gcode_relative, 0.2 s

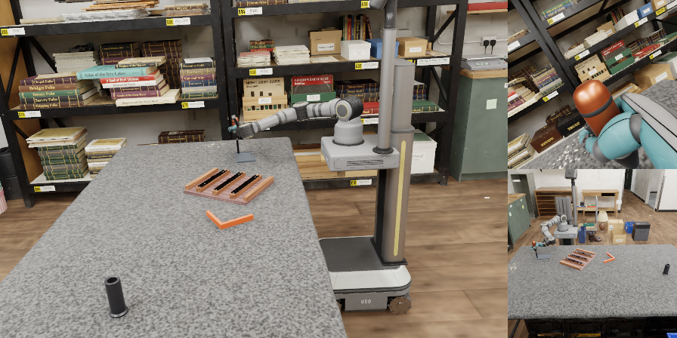R 628 -215 135, 79 -55 -27, -57 -82 -2, 0, tips 14 34 102, 17 40 104, 4 34 101. Base. Camera 463 1945 743, 2 -93 -36, -100 0 -6

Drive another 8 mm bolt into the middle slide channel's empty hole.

G4 P0
